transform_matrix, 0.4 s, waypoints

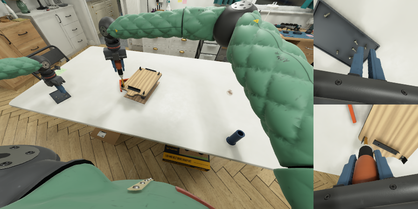R 665 387 221, -2 1 -100, 49 -87 -2, 34. L 548 808 52, 0 0 -100, 0 -100 0, 11. Camera 136 29 602, 63 15 -76, 24 -97 1
right matrix: 0.874 0.486 -0.020 0.665 0.486 -0.874 0.010 0.387 -0.013 -0.019 -1.000 0.221; gripper: 0.034
left matrix: 1.000 0.000 -0.003 0.548 0.000 -1.000 0.004 0.808 -0.003 -0.004 -1.000 0.052; gripper: 0.011

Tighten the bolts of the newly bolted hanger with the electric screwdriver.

right matrix: 0.882 0.472 -0.020 0.666 0.472 -0.882 0.011 0.387 -0.013 -0.019 -1.000 0.220; gripper: 0.000
